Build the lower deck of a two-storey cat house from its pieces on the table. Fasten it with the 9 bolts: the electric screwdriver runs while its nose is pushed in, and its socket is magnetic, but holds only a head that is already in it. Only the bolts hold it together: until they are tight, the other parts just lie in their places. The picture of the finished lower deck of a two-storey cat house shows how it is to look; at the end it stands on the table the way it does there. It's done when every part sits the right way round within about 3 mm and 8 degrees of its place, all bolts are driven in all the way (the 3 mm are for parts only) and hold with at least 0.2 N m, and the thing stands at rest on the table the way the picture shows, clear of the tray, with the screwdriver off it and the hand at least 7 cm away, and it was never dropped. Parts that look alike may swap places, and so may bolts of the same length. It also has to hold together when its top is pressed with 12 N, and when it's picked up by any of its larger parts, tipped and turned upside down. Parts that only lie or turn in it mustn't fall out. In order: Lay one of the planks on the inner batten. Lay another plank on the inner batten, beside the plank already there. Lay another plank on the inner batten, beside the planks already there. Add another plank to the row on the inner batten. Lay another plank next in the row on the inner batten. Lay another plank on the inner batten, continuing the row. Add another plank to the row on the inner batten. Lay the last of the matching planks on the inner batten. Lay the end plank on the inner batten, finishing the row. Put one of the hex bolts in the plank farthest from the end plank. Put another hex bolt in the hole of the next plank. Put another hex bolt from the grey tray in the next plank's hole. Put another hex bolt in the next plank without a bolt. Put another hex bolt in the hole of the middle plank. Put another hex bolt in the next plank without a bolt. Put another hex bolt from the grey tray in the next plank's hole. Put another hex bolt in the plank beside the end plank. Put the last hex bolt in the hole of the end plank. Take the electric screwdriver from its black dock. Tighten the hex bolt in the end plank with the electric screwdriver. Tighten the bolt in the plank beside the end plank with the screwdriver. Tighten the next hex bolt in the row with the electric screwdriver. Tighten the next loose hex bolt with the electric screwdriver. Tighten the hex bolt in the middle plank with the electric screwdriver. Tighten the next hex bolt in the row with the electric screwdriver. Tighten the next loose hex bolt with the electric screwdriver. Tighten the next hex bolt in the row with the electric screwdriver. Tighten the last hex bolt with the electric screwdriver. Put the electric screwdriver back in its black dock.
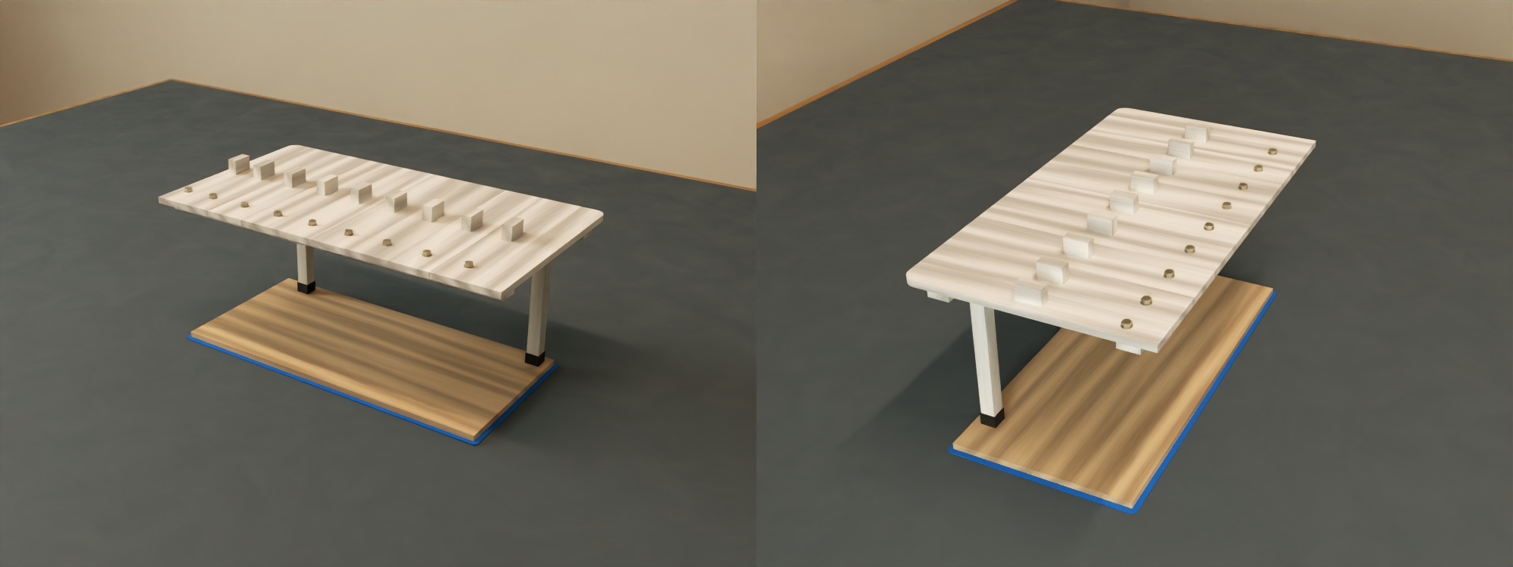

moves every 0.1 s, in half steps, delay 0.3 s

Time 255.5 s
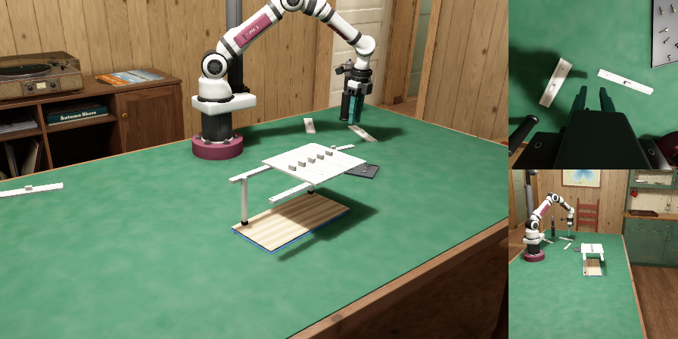C524 R585622621496600505424500435024

R538530572497538494500
R528530551499528494500
R515532527
R507526509
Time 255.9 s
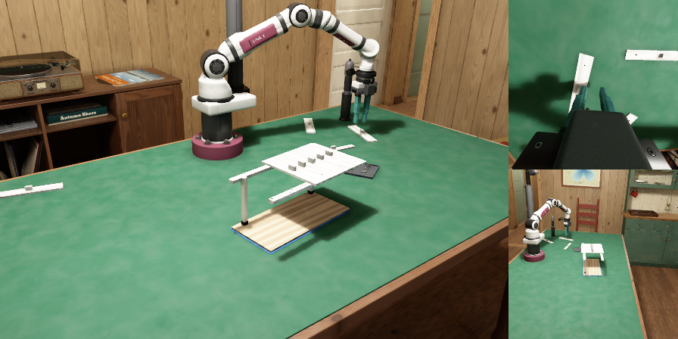C524 R594629641498600500406498466024

R502514502
hold
hold
hold
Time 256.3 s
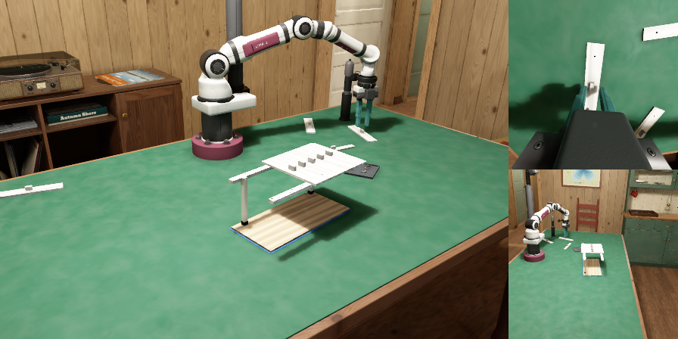C524 R597635645500600500403500475024

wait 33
R500504500
R502514500
R502522500
R502524500
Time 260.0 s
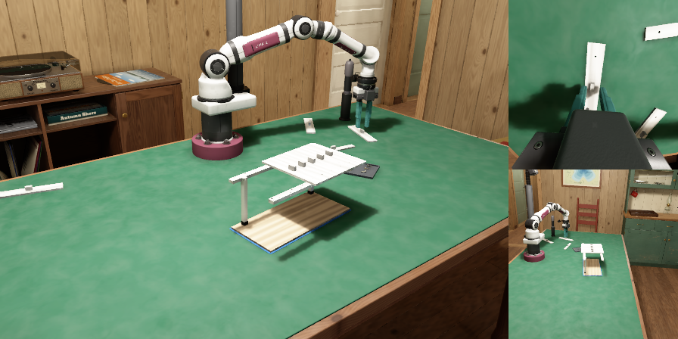C524 R597635645500600500403500475024

R500518500
R500510500
hold
hold
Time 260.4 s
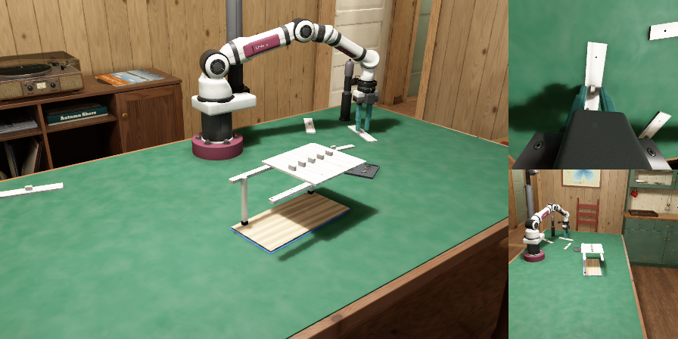C524 R598639645500600500403500475024

R500500500500500500476
hold
hold
hold
hold
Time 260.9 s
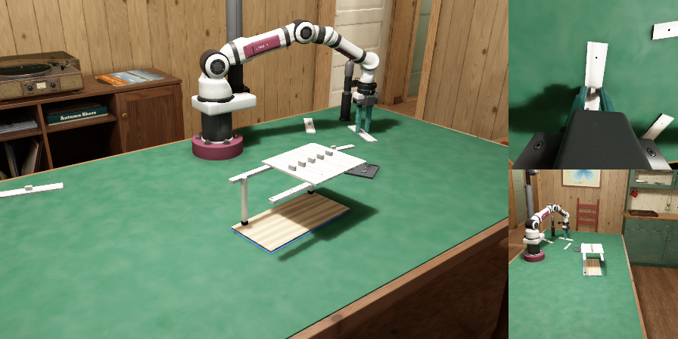C524 R598640645500600500403500475024

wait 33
R500490500
R500472498
R490460481
R474458451500496502500
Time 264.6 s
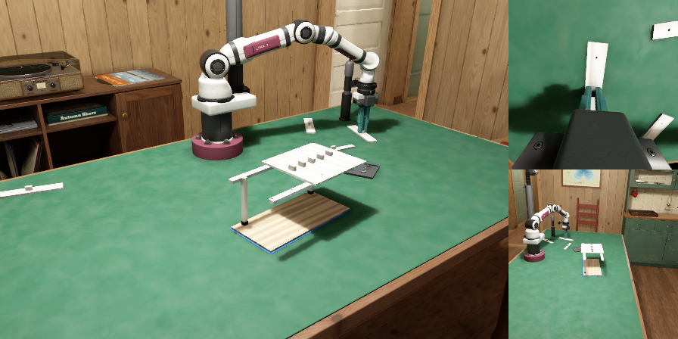C524 R598640645500600500403500475007

R461462424500494502500
R454464411498492502500
R452466409498492502500
R453466407498492502500
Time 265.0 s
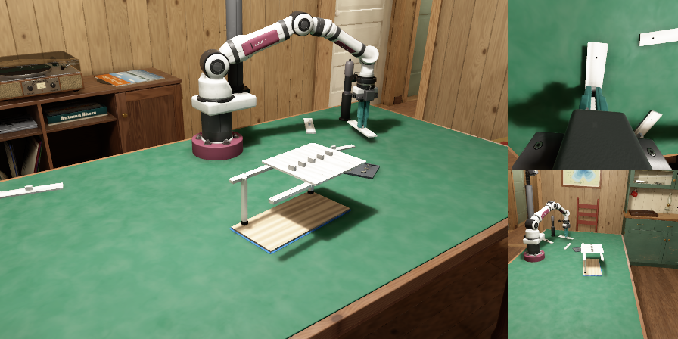C524 R595633641501600501403501474007

R453466407498492502500
R453466407498492502500
R453468407498492504500
R451468407496492504500
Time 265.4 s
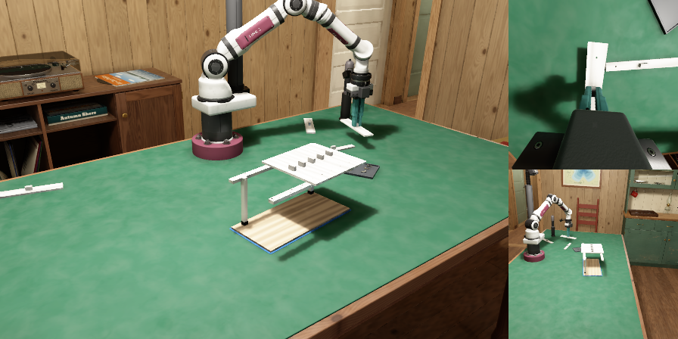C524 R586626622501600501405501469007

R449468407496492502500
R451468407498492502500
R451468405498492502500
R451466405498492502500
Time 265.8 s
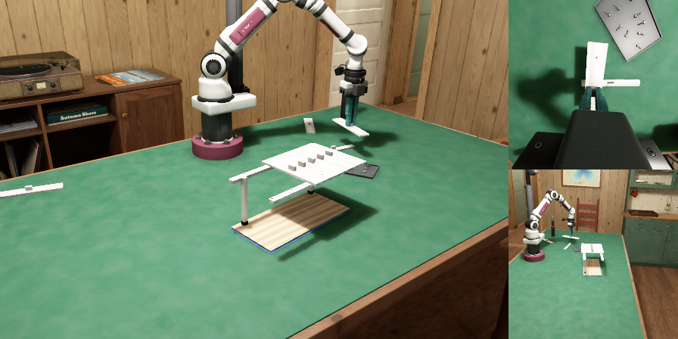C524 R577619603501600501407501463007

R451468405498492502500
R451470405498492502500
R451472405496492502500
R451472405496492502500
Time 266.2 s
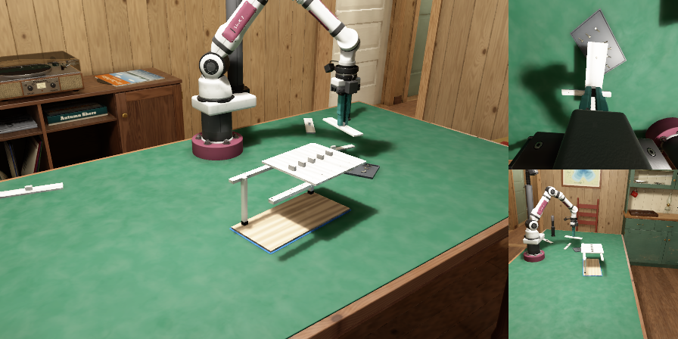C524 R566612584501600501409502458007

R451474403498492502500
R451476403498490502500
R451478405496492502500
R449480403496492502500
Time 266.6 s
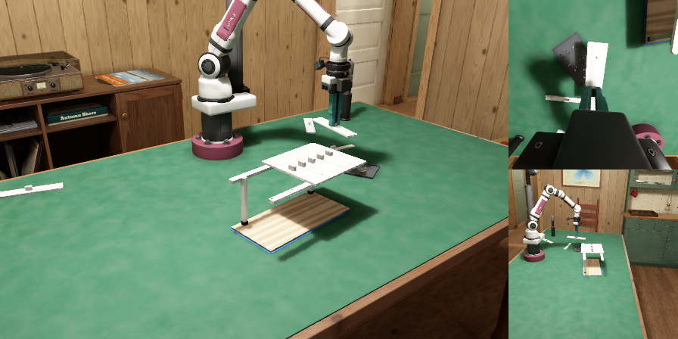C524 R556606565501600501412501453007

R451484401498492502500
R451488401498492502500
R451492401498492502500
R451498403498490502500
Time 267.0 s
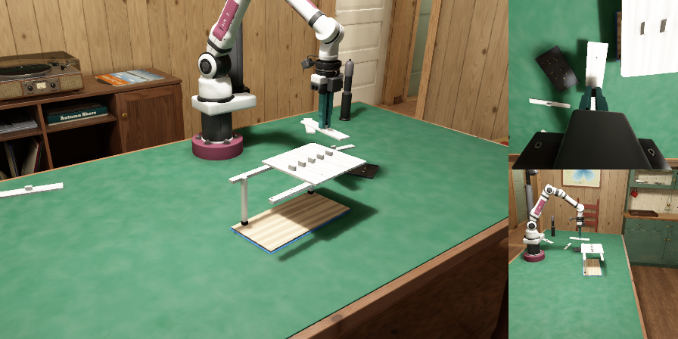C524 R546601545501600501415501447007

R451500401496490500500
R451502401496492500500
R451502401498492500500
R449502401498492502500
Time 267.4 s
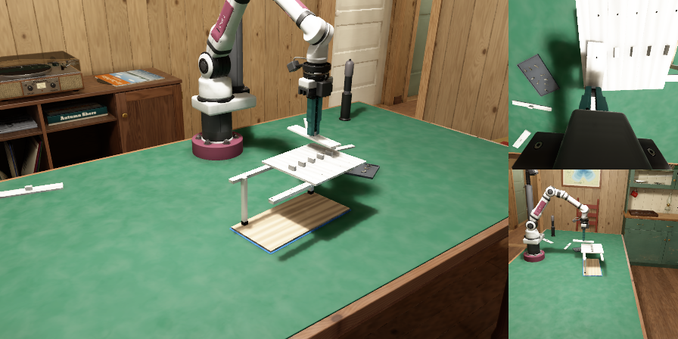C524 R536600525500600502419501442007

R451504401496492502500
R451504401496492500500
R454506409498492500500
R459510422498494500500
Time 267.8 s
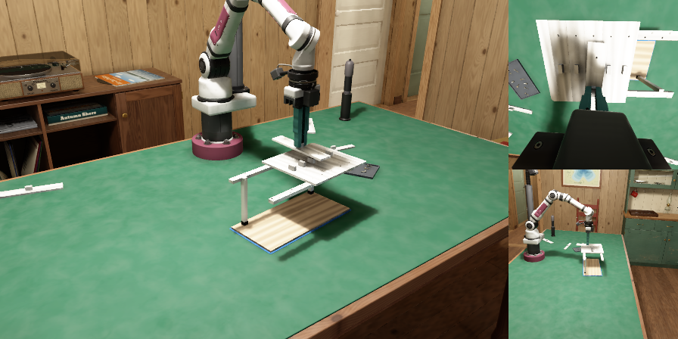C524 R526600505501600502422501437007

R474518447498496500500
R487528473
R497526492
R500512498498500500500
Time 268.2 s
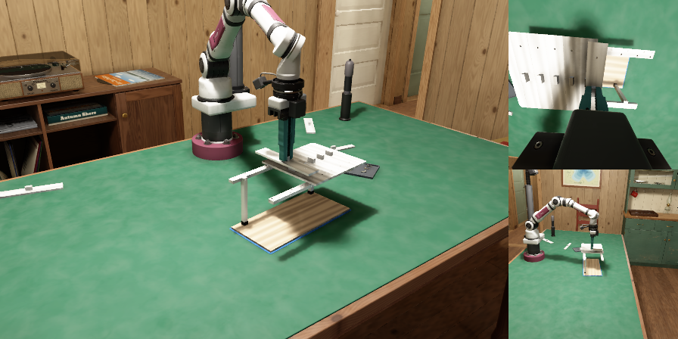C524 R517601487500600501426501433007

hold
hold
R500500500
hold
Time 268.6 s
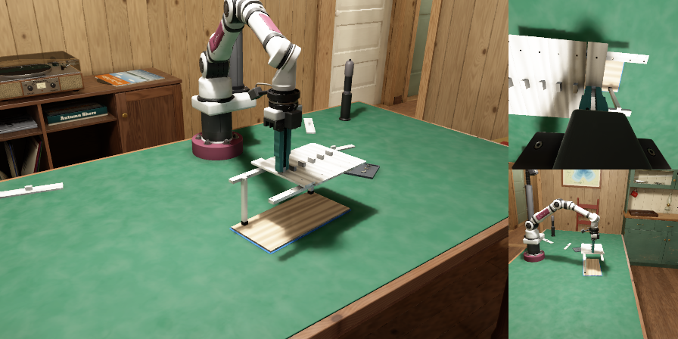C524 R515605484500600500426500432007

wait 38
R500502500
R500504502
R500506502502500498500
hold
R502504500
R502504502
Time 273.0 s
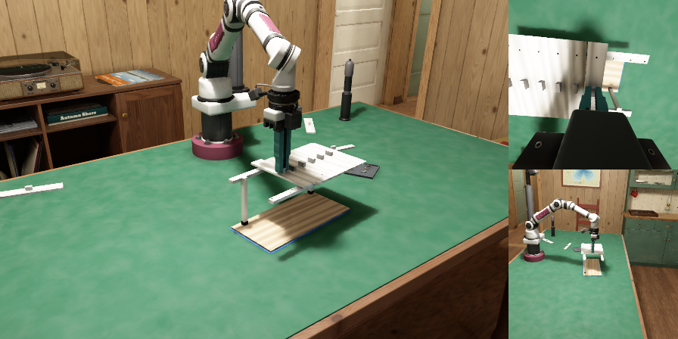C524 R515606484500600500426500432007

hold
R500504500
R500506500
R500506500
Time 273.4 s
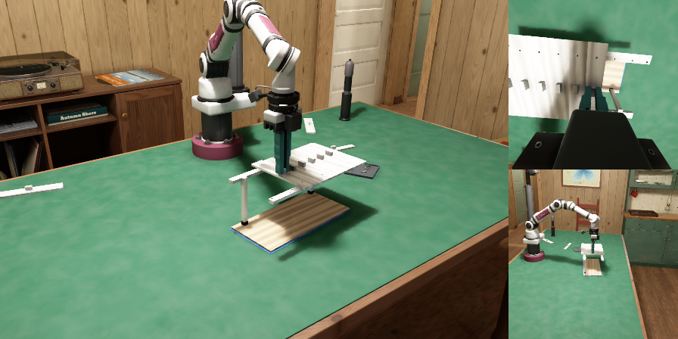C524 R516607484501600501426502432007

hold
hold
hold
hold
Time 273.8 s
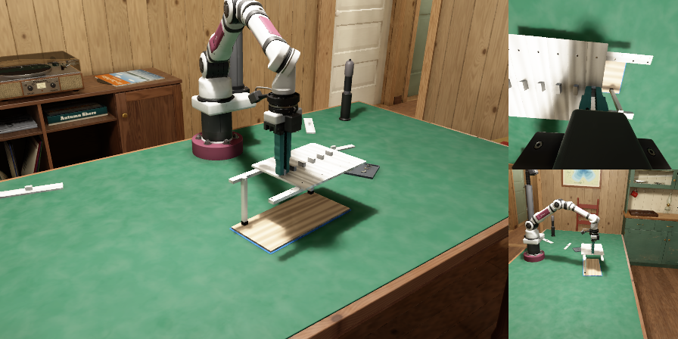C524 R516607484501600501426501432007

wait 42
R500502500500500500514
R500502500500500500513
hold
hold
hold
hold
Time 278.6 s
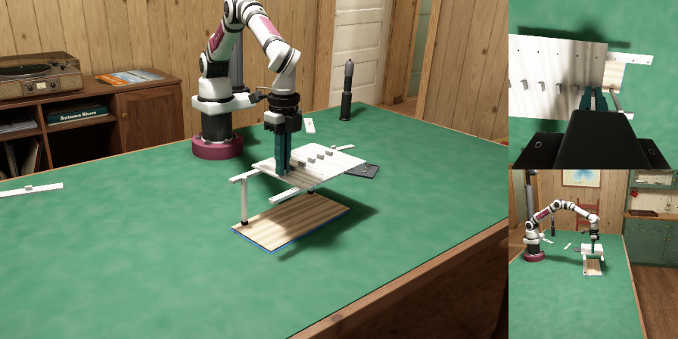C524 R516608484501600501426501432014

R500496500
R500478500
R490464503500502500500
R457474511498514500500
R424494519498524500500
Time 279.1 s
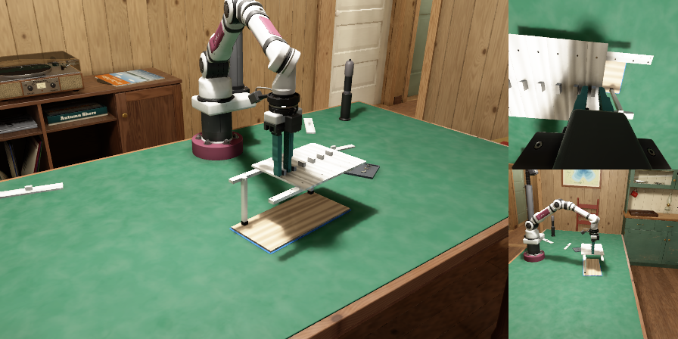C524 R516607484501600501426501432020

R402506525498532500500
R396512526500534502504
R392512526500536502500
R392512526498536502500
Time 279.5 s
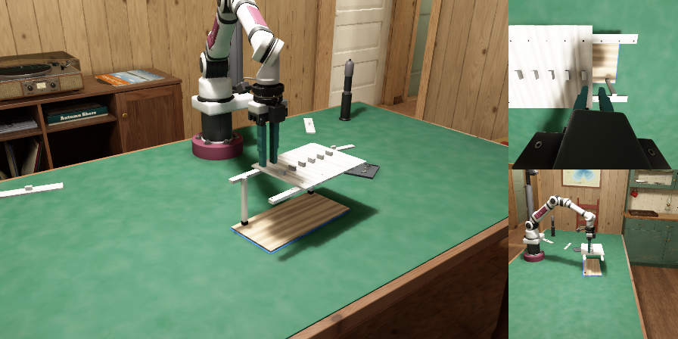C524 R505603487502600499419501441020

R392514526498534502500
R392516526498534502500
R392514524498536502500
R392512524498536502500
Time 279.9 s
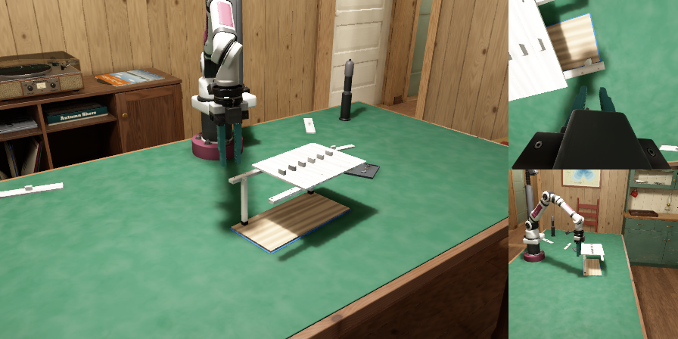C524 R483606492501600497407500464024

R392512526500534502500
R390512528500534504500
R390514528498536504500
R390514526498536504500
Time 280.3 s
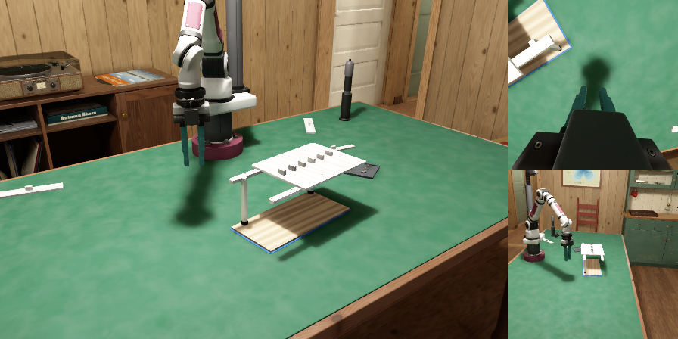C524 R461609497500600495401500488024

R390514524498536502500
R392512524498534502500
R392514526498534504500
R392516526498536504500
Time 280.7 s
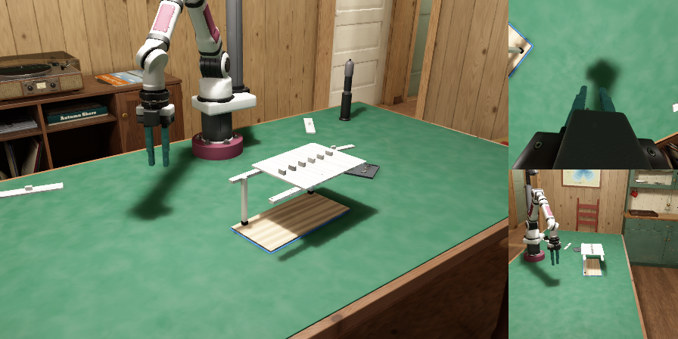C524 R439611503499600495401499513024

R392518526498536504500
R392518524498536504500
R390518524498536504500
R390518526496534504500
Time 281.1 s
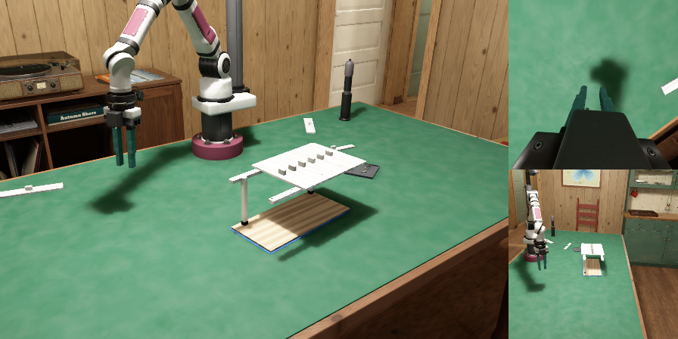C524 R414615509496600494408499540024

R392518526496534504500
R392520524498536504500
R392522524498536504500
R392524526496534504500
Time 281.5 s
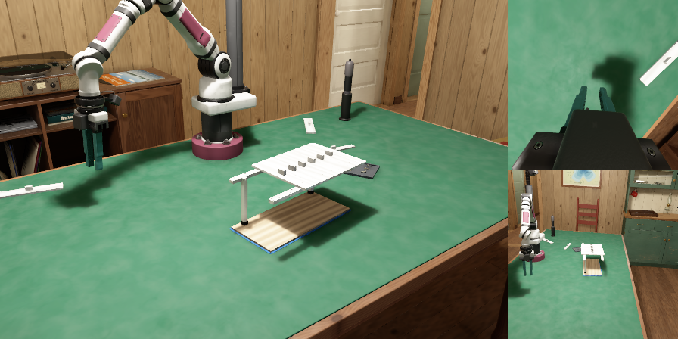C524 R395618514494600493419499558024

R390526528496534504500
R390526528498534504500
R392528526498534504500
R398530525496534504500
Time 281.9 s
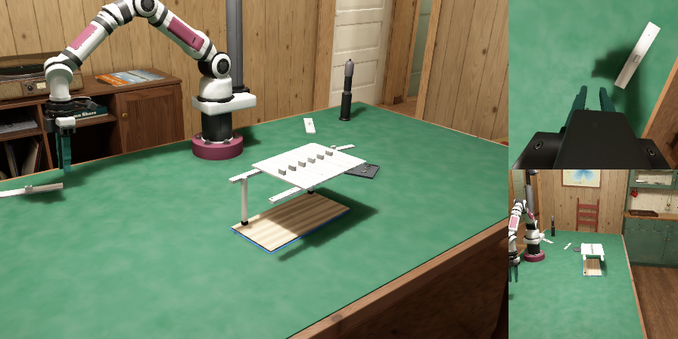C524 R373622519492599494436499577024

R412530522496530504500
R429530516498522504500
R459532509498512504500
R484532502
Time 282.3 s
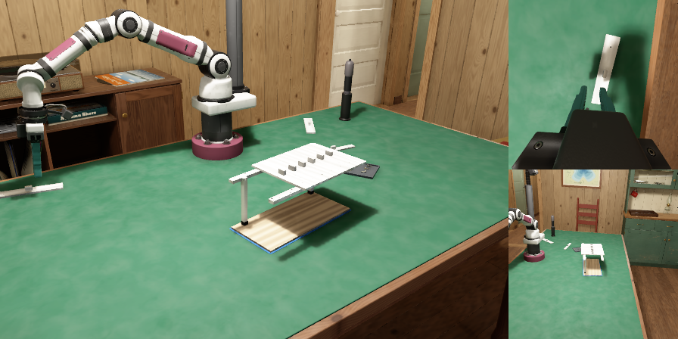C524 R350629525489599495458500591024

R496520498
hold
R498502500
hold
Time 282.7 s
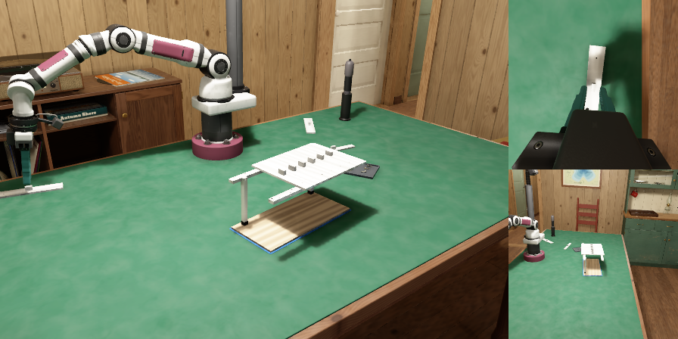C524 R345634526488599495463500593024

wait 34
R500502500
R500510500
R500520502
R500522502
R500520502500502500500
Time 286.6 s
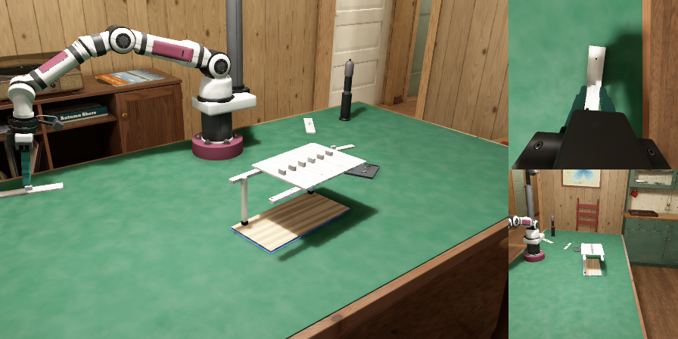C524 R344635526487599495463500593024

R500512500
hold
R500500500
R500500500500500500476
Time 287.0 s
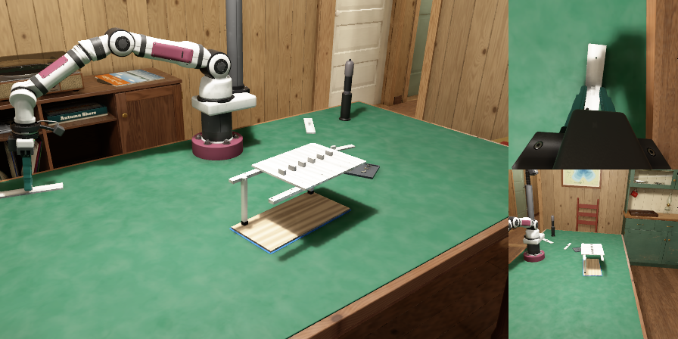C524 R344639527487599495463500593024

hold
hold
hold
hold
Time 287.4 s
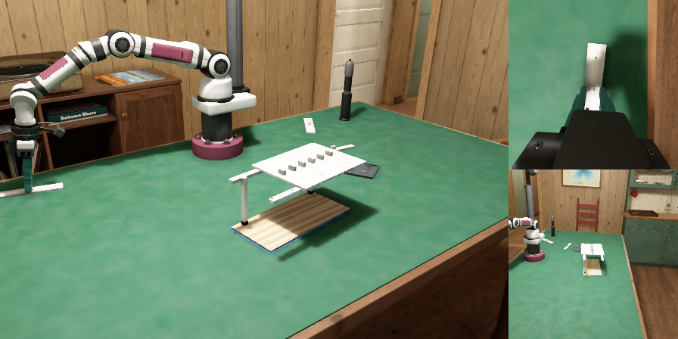C524 R344640527487599495464500593022

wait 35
R502486500
R504468500500498500500
R529458491502486500500
R562458479502470498500
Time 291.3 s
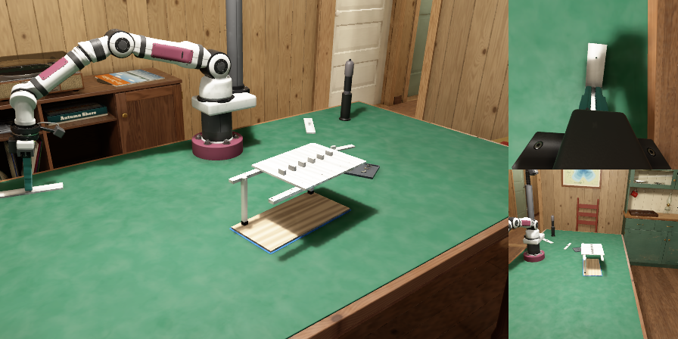C524 R344640527487599495464500593007

R585460472502458498500
R595462471500454498500
R599464471500454498500
R602464473502452496500
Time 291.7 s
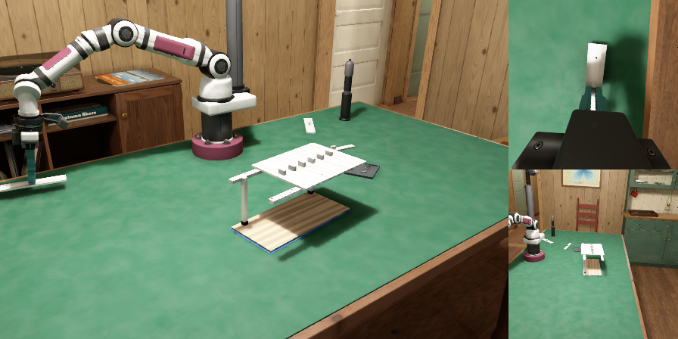C524 R350632525487599494454499589007

R604464472502452496500
R603464470502452496500
R603466468502452498500
R601466469502450498500
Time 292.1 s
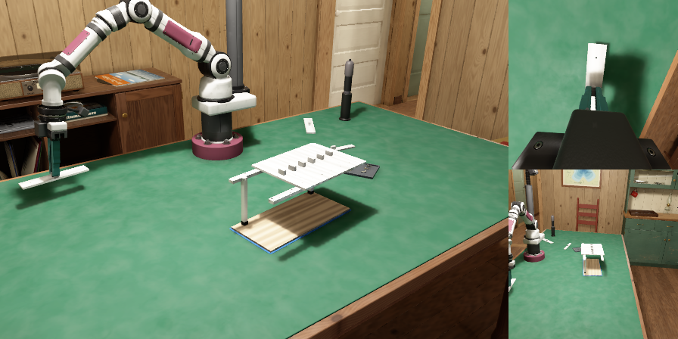C524 R370625519490599490428499569007

R603466468500450496500
R603468470500452496500
R603468470500454498500
R603468470500454498500
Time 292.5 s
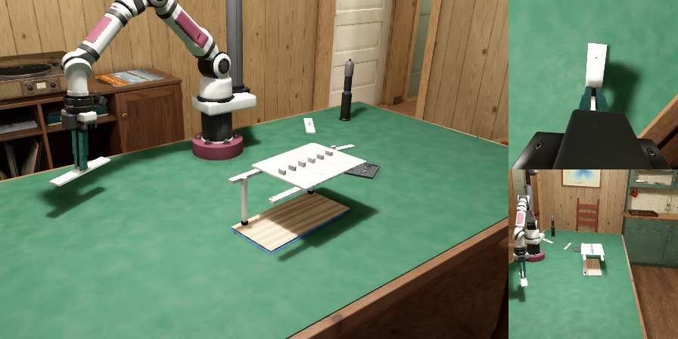C524 R391617513493599488409499541007

R603468470500454496500
R603470470502454496500
R605470470502454496500
R605470470500456498500
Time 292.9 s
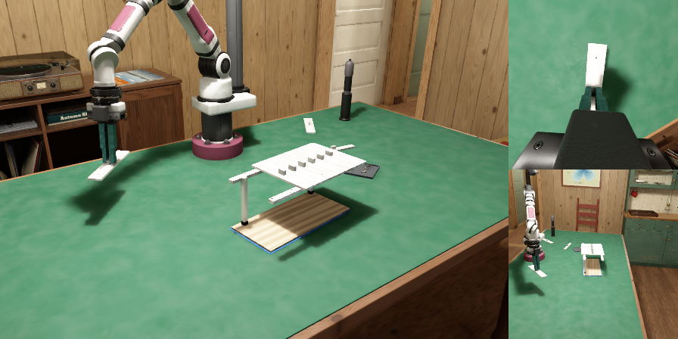C524 R415610506499599487400499505007

R603474470498458498500
R603476470500460496500
R603480470500462496500
R605484470500464496500
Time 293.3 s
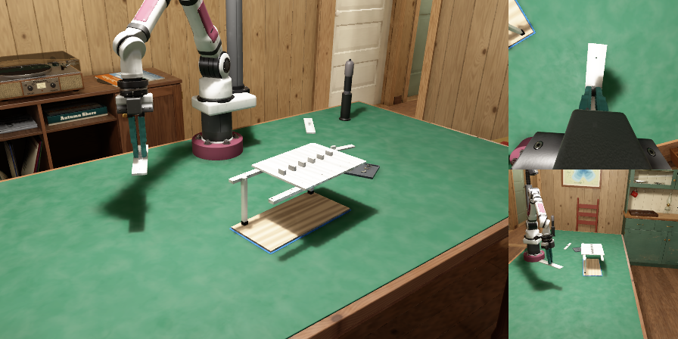C524 R433604500503599488403500477007

R605490468500468498500
R607494468500474498500
R609496468498478496500
R609498468498480496500
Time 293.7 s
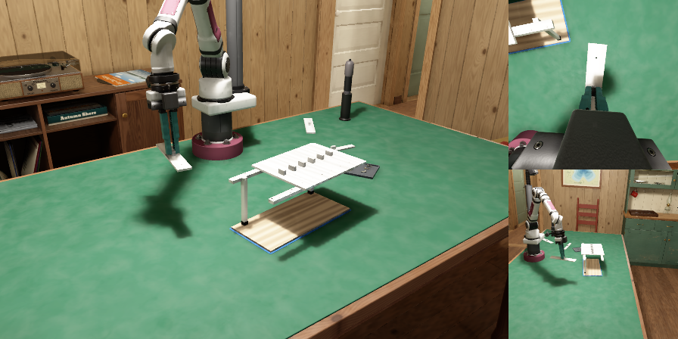C524 R454600495507599489412501452007

R609502468500484498500
R609504468500486498500
R607504468
R605504468498496496500
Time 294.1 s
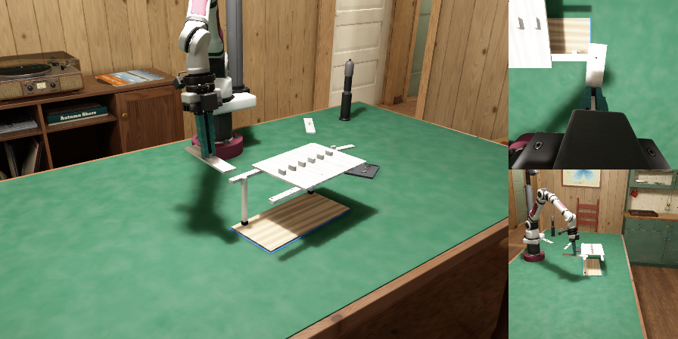C524 R479599487509599490423501436007

R594508473
R580514477498498498500
R551522484
R523528491
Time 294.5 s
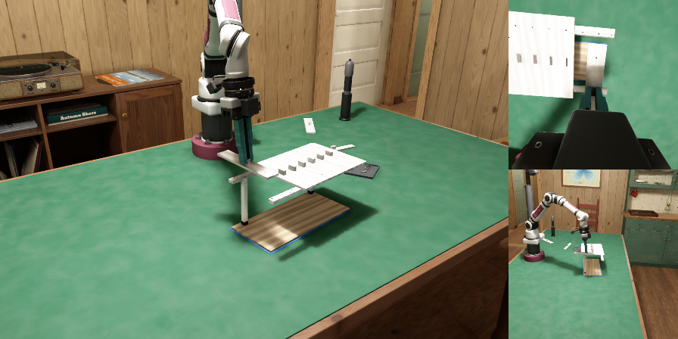C524 R498600482509599491426501433007

R506522497
hold
R500502498
hold
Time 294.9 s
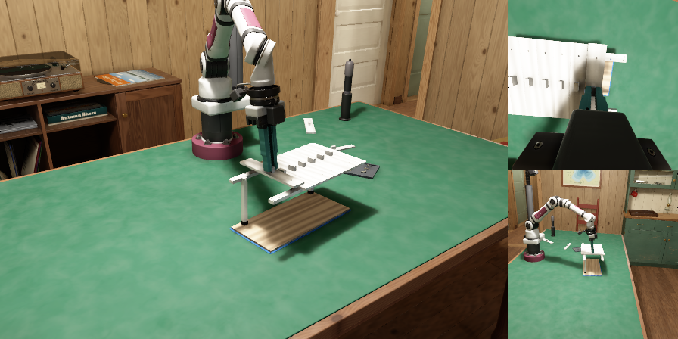C524 R509604478510599491427501432007

R500500500
hold
hold
hold
